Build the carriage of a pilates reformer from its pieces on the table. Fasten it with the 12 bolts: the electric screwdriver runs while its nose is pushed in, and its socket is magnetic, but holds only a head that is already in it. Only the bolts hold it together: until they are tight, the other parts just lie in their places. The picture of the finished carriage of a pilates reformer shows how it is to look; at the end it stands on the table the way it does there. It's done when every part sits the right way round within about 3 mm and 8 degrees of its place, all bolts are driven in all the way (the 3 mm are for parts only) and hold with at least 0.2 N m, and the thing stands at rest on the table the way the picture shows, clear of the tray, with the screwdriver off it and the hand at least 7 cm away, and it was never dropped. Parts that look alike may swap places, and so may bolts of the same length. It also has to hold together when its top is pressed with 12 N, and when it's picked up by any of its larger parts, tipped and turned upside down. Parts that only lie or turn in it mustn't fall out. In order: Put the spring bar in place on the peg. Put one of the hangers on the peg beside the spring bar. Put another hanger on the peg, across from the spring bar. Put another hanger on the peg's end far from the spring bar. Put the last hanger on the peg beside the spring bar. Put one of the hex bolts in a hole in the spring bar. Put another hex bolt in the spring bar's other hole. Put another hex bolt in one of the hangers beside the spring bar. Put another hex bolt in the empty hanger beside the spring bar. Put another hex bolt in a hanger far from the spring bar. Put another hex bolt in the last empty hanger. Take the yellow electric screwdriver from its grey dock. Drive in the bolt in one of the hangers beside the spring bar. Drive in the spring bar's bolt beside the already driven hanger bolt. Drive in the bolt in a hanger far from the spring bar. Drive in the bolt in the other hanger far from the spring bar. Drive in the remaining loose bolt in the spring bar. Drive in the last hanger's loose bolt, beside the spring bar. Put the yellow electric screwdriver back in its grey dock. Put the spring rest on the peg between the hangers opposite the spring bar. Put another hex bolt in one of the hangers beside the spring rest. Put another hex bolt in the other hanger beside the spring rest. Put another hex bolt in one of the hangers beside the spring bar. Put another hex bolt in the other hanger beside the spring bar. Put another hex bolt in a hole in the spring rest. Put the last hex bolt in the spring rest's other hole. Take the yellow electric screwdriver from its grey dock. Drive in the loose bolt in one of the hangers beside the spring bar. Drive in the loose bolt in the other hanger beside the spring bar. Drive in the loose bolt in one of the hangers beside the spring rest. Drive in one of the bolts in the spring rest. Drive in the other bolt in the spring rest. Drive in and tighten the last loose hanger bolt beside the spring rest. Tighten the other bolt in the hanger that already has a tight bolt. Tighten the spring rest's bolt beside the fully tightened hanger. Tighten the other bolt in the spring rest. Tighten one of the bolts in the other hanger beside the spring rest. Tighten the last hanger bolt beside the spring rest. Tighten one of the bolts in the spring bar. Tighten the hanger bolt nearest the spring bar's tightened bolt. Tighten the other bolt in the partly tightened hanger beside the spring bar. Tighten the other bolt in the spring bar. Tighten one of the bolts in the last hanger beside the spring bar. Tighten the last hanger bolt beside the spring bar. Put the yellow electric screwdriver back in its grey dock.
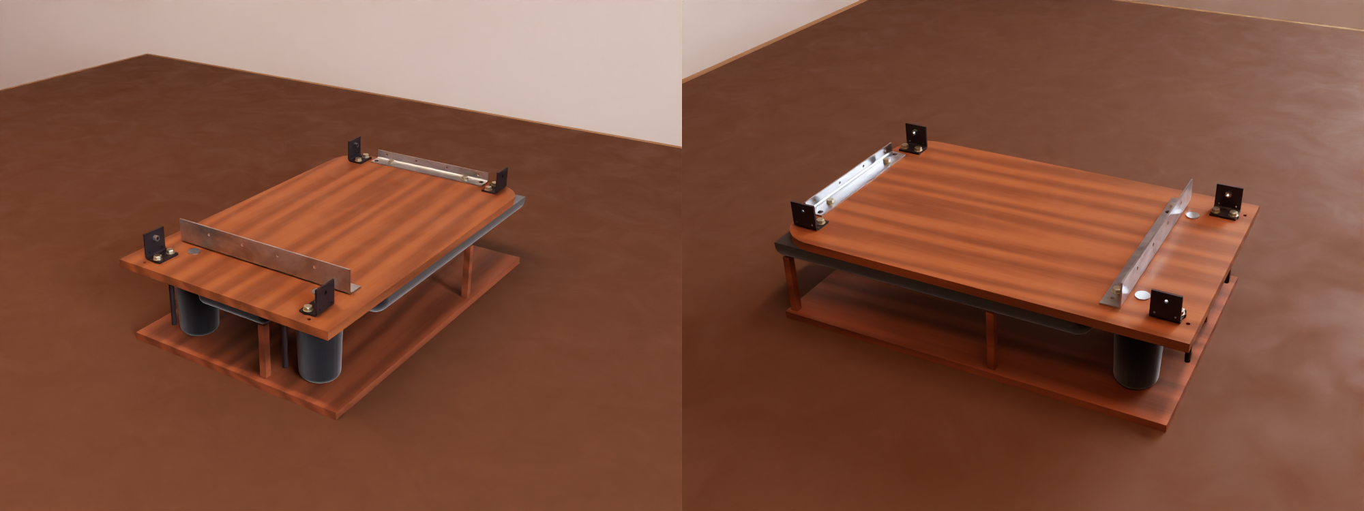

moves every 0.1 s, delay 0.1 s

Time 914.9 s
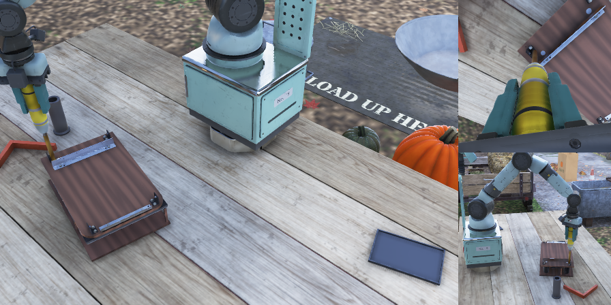C541 R392663472500600501600500500033e448555505

R501504500
hold
hold
hold
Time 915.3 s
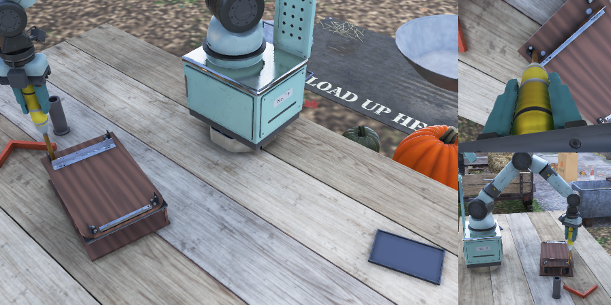C541 R392663472500600501600500500033e448555505

hold
hold
hold
R500501500
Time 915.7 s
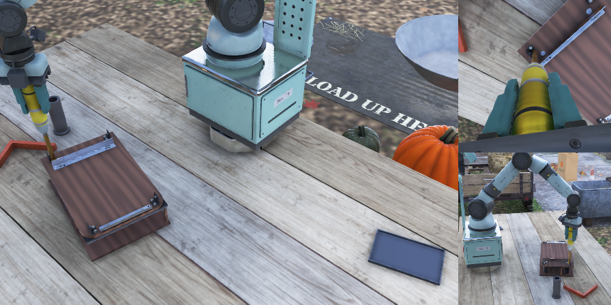C541 R392663472500600501600500500033e448555505

R500500500499499500500
R500499500499497500500
R501498500500495500500
R501497500500496500500
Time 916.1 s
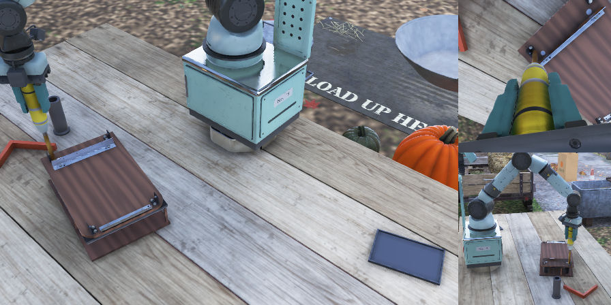C541 R392663472500600501600500502033e448555505

R500496500
R500495500
R500496500500500500500
hold
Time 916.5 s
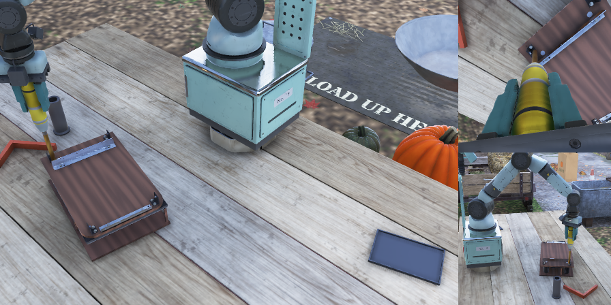C541 R392662472500600501600500505033e448555506

hold
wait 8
R500498500500501500500
R500495501500503500500
R499494502500505500500
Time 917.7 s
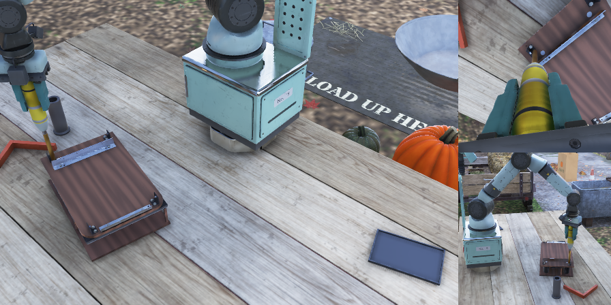C541 R392661472500600501600500505033e449554506

R497495506
R496498508
R496501506
R497503502
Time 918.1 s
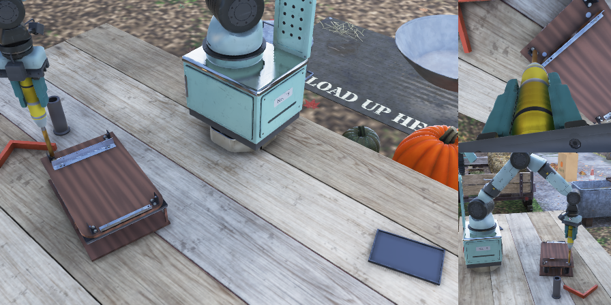C541 R391660474500600501600500500033e449554507

R498503500
R499503500
R500504500
R500505500
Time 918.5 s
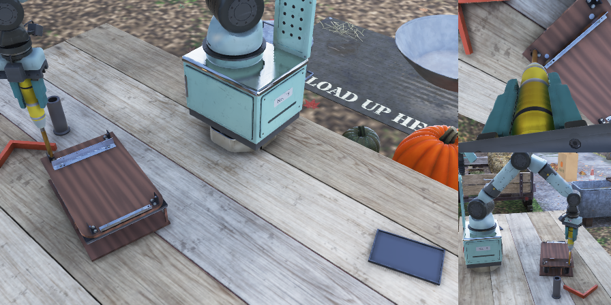C541 R390661475500600501600500500033e448555507

R501506500
R501506500
R501506500
hold
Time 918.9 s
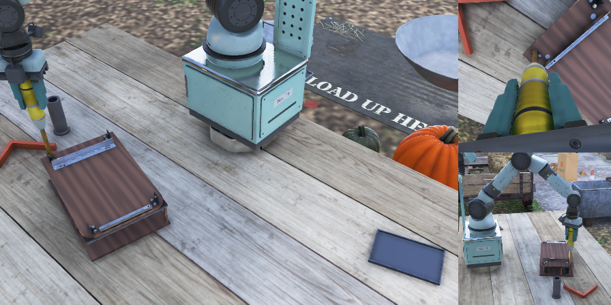C541 R390662475499600501600501501033e448555506

hold
R501505500
hold
hold
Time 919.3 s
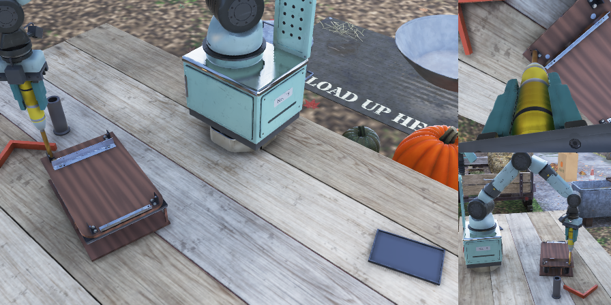C541 R389662475499600501600501500033e448555506

hold
R499506500
hold
R502506498
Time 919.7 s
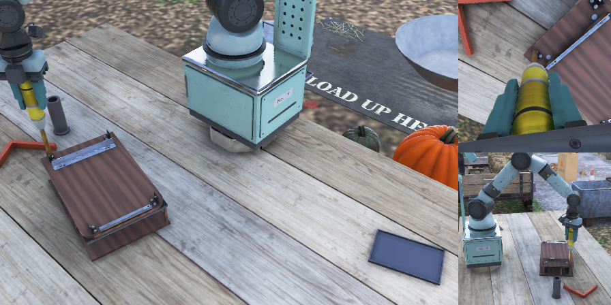C541 R389662475499600502600501500033e448555506

hold
hold
hold
hold
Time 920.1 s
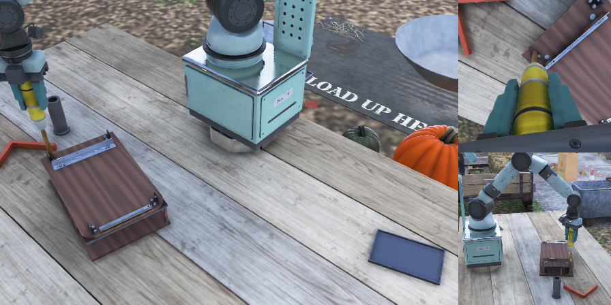C541 R390663475500600501600500501033e447555506

hold
hold
R500502500
R500500500500499500500
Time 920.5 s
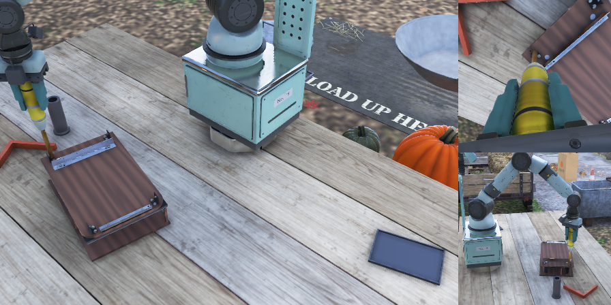C541 R390663475500600501600500501033e447555506

R500500500500497500500
R501499501500495501500
R501497501
R500496500
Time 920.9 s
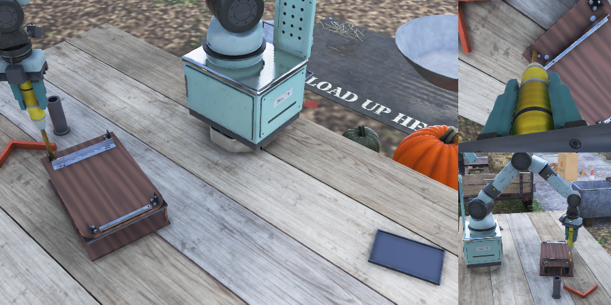C541 R390662475500600501600500504033e447555507

hold
hold
R500498500
hold
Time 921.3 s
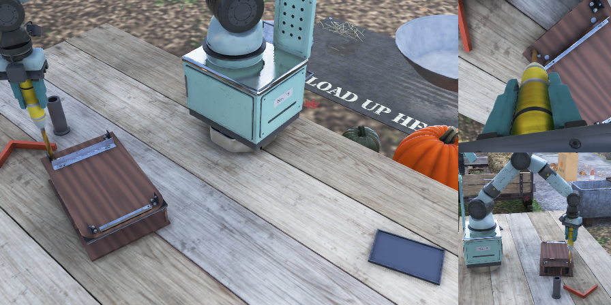C541 R390662475499600501600501505033e448555507

Re498500505
hold
hold
hold
hold
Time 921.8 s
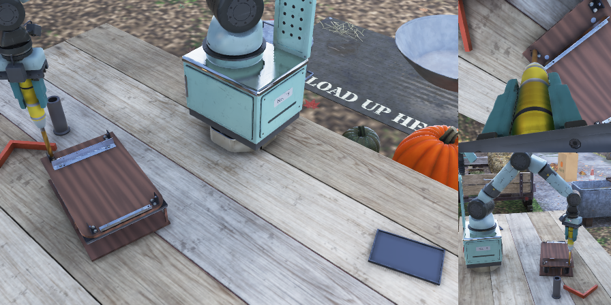C541 R390661475499600501600500506033e447555508

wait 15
R500500499
R499502499501500499500
R499504499
R499504499
R500502500
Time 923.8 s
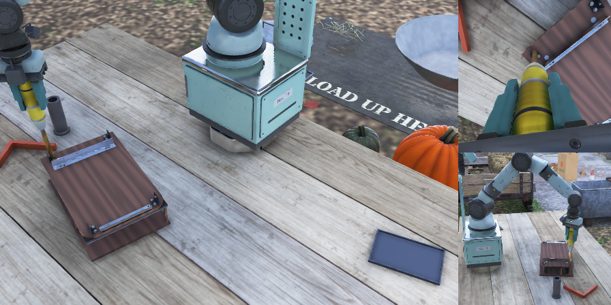C541 R390662474501600502600499506033e446556507

R500503500
hold
R500503501
hold
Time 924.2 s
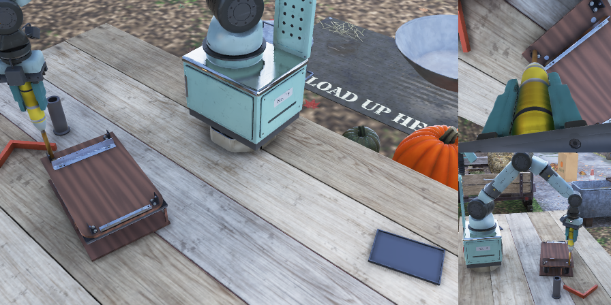C541 R390663474501600502600499506033e446556507

R500503500
hold
hold
R501503500
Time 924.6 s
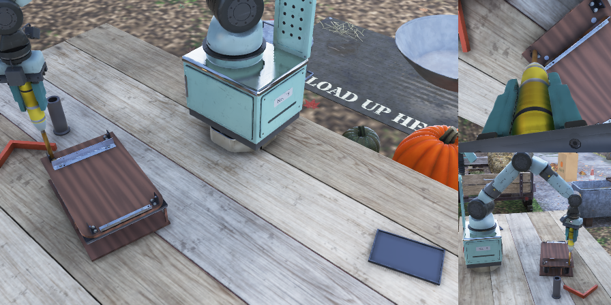C541 R390663474501600502600499506033e446556507

hold
hold
R500503500
hold
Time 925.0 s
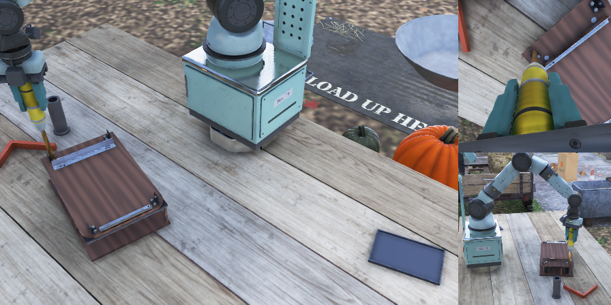C541 R390663474500600502600500506033e446556507

hold
hold
hold
hold
R500504500
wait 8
R500502500
R500500500
R500499500500498500500
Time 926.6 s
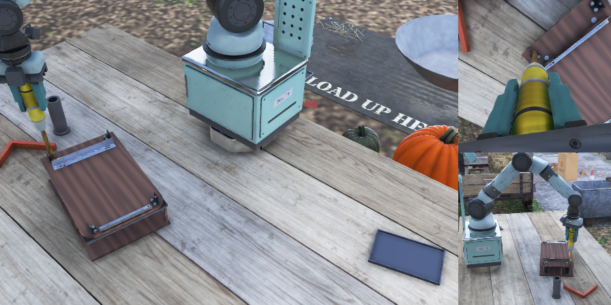C541 R390663474501600502600499506033e446556507

R500498500500495500500
R500498501499495501500
R500496501
R500495500500499500500
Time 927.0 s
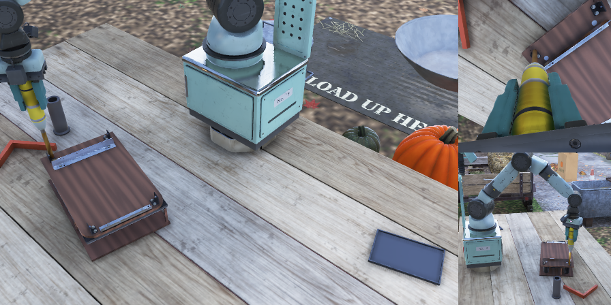C541 R390662475500600502599500511033e446556508

hold
hold
hold
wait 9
R501497500500501500500
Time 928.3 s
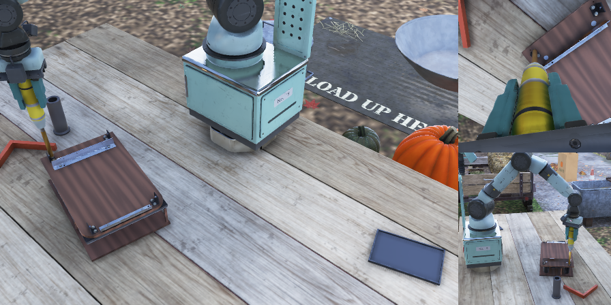C541 R390661474500600502599499511033e447555508

R502494501499503500500
R508490503499504501500
R519487506499504501500
R532486507
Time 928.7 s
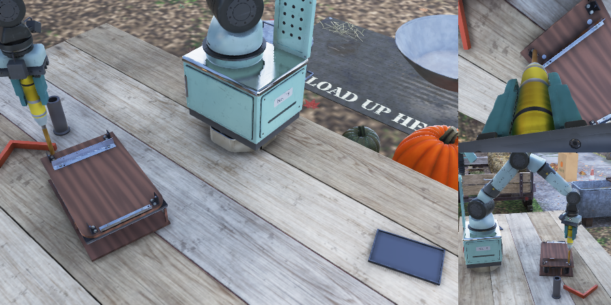C541 R392659475500600501600500507033e448554509

R541486509
R545490510
R546495511
R545499510
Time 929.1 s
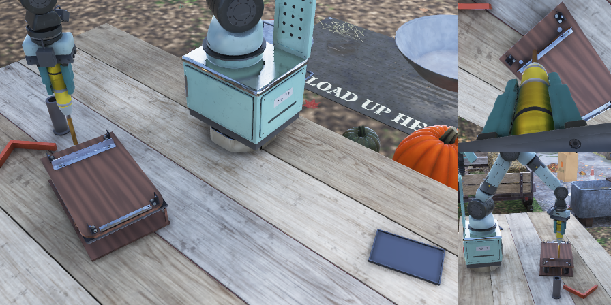C541 R408655479499600501600501506033e461545512

R541502509
R531508508
R517514507
R506514505
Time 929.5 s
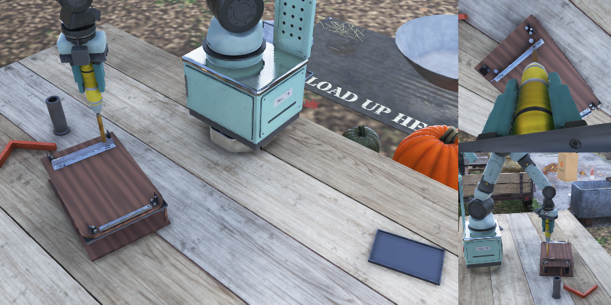C541 R423657483499600501600501506033e471540515

R500510504
R499506502
R499504501
R500503500
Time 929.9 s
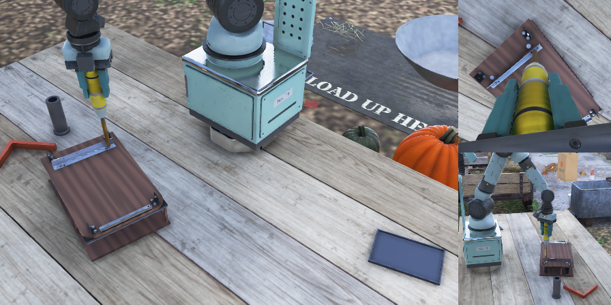C541 R424661484500600501600500506033e469541514

R500503500
R500505500
R500506500
R500505500
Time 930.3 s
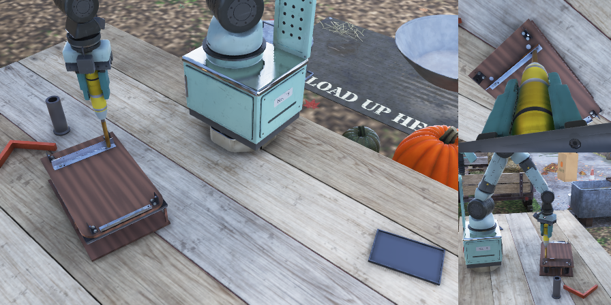C541 R424663484500600501600500506033e468541514

R500504500
R500504500
hold
hold
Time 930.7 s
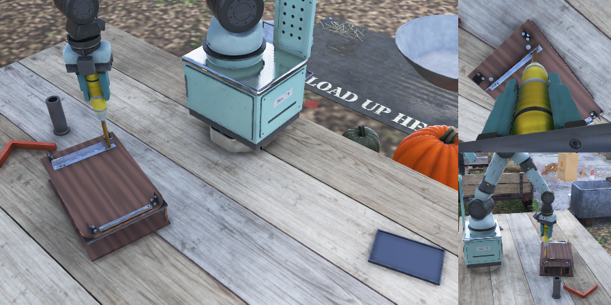C541 R424663484500600501600500506033e467541513

hold
hold
R500503500
hold
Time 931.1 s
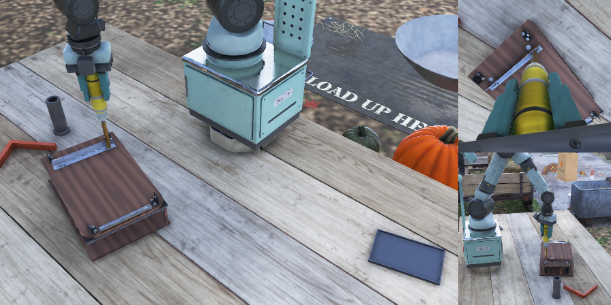C541 R424663484500600501600500506033e467541513

hold
R500503500500501500500
R500503500
R500502500
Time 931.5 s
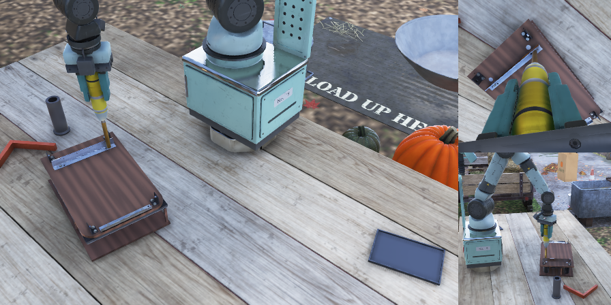C541 R424663484500600501600500506033e467542513

R500500500
R500499500500499500500
R500498500500496500500
R500498500500495500500
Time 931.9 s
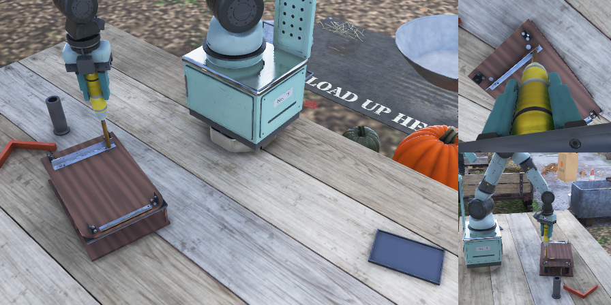C541 R424663484500600501600500507033e467541514

R500496500
hold
R500496500
hold
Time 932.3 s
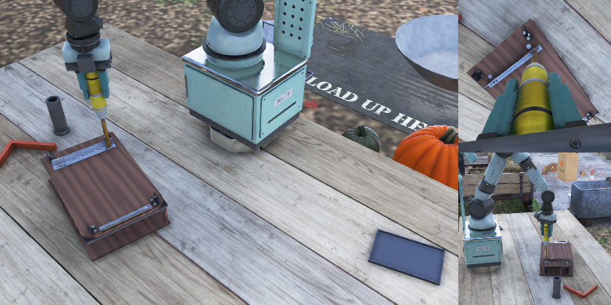C541 R424662484500600501599500511033e468541514

hold
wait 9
R500498500
R500494500
R500490500500502501500
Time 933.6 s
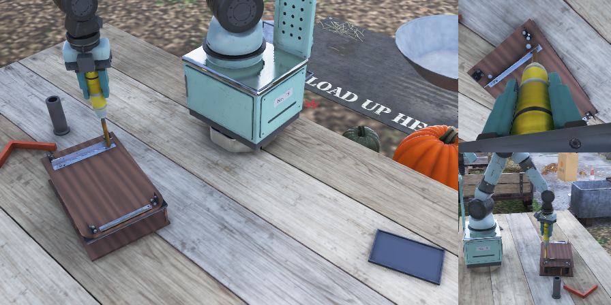C541 R424661484500600501599500511033e468541514

R500485500500503501500
R499484502500504500500
R497487505
R495493509
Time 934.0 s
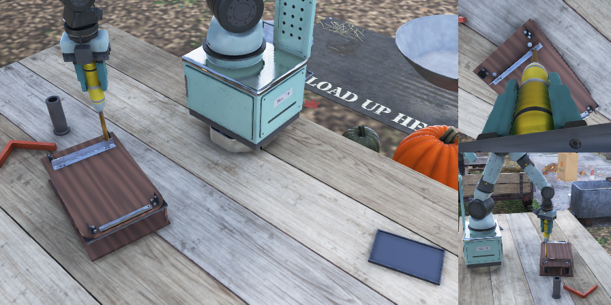C541 R423656485500600501600500506033e472539516

R494497510
R494499511
R495503510500501500500
R497507508
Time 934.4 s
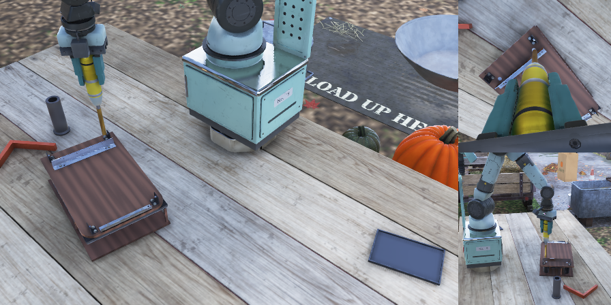C541 R421655489500600501600500506033e472539517

R499511506
R501512504
R501510503
R501506502
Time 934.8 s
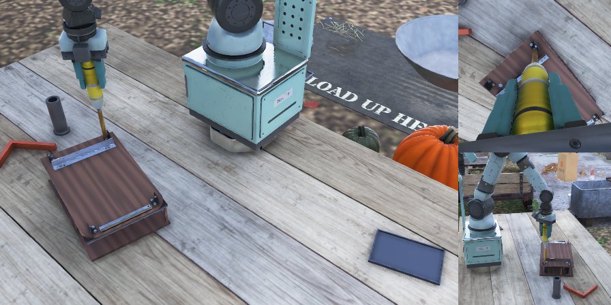C541 R421660491500600501600500505033e469540517

R500502501
R500502500
R500503500
R501505500
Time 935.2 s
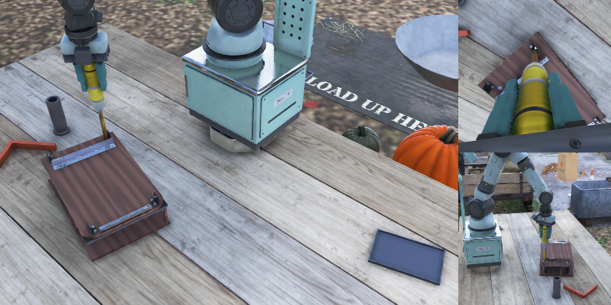C541 R421661491500600501600500505033e468541517

R501506500
R501506500
R501505500
hold
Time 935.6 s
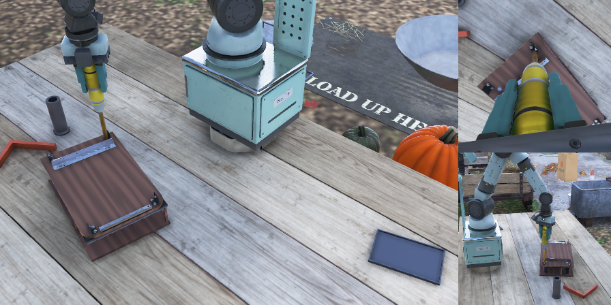C541 R421662491500600501600500505033e467541516

R500504500
hold
R500504500
hold
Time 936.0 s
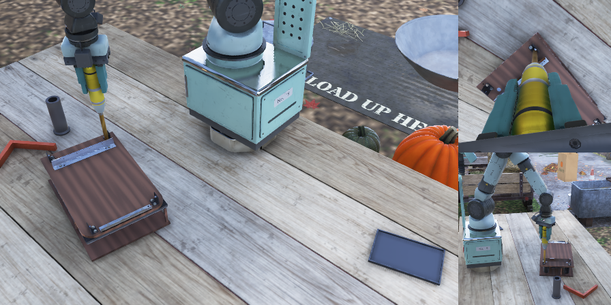C541 R421663491500600501600500505033e467541516

hold
hold
hold
hold
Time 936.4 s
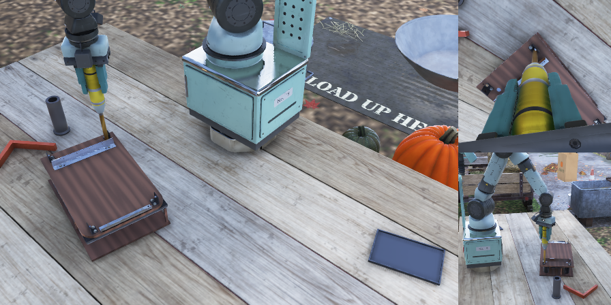C541 R421663491500600501600500505033e467541516

hold
hold
R500503500
hold
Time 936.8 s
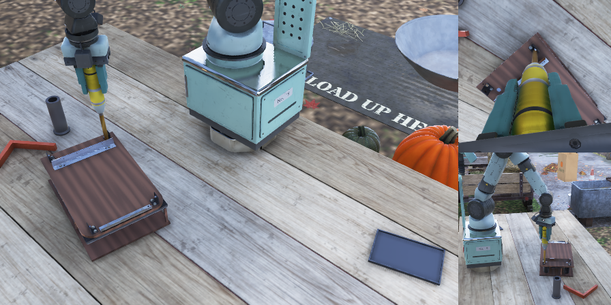C541 R421663491500600501600500505033e466541516

hold
R500503500
hold
hold
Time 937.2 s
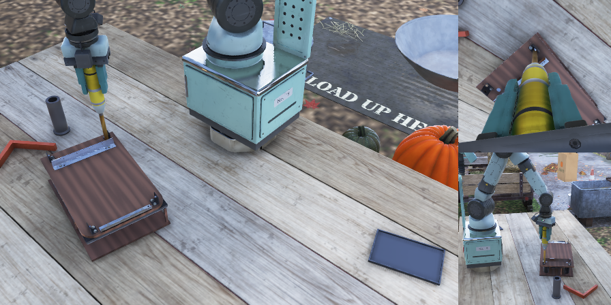C541 R421663491500600501600500506034e466541516

R500501500
R500499500500499500500
R500498500500496500500
R500498500500495500500
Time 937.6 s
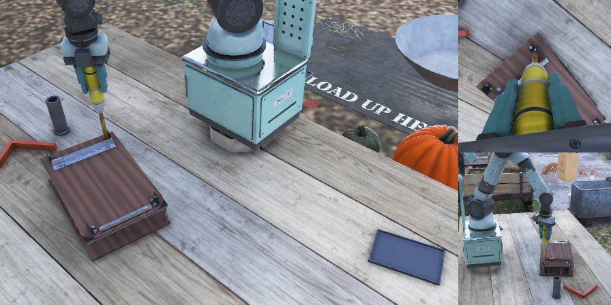C541 R421663491500600501600500507034e467541516

R501497500
R501496500
R500495500500499500500
R500497500
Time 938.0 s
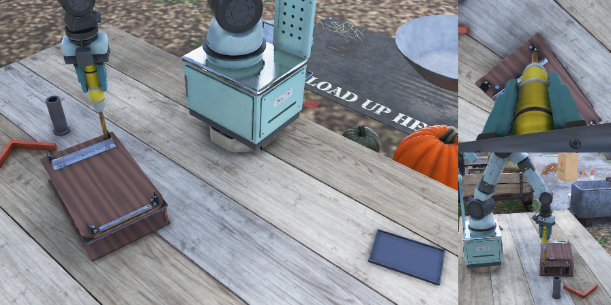C541 R421662491500600501599500510034e467541517

hold
hold
Re502500496
hold
hold
